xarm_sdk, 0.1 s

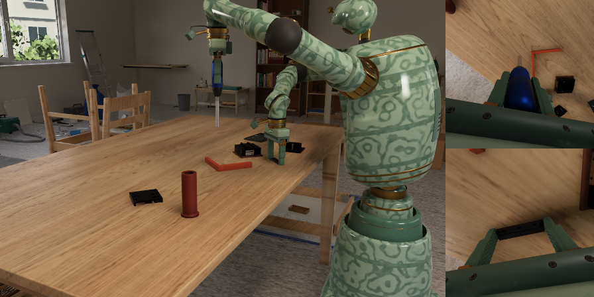R 385 136 15, 0 -1 -100, 72 -69 0, 77. L 502 379 320, 0 1 -100, 50 -86 -1, 34. Base. Camera -92 1522 427, 44 -87 -25, -89 -45 0
right.set_servo_cartesian([384.9, 136.4, 14.9, 179.9, 0.5, 46.3])
right.set_gripper_position(593)
left.set_servo_cartesian([502.3, 379.3, 320.5, -179.5, -0.5, 30.2])
left.set_gripper_position(266)
base.move(0.0, 0.0, 0.0)

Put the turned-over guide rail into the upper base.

right.set_servo_cartesian([384.9, 136.6, 31.4, 180.0, 0.4, 46.4])
right.set_gripper_position(514)
left.set_servo_cartesian([502.0, 379.1, 321.7, -179.5, -0.5, 30.2])
left.set_gripper_position(1)
base.move(0.0, 0.1, 0.0)
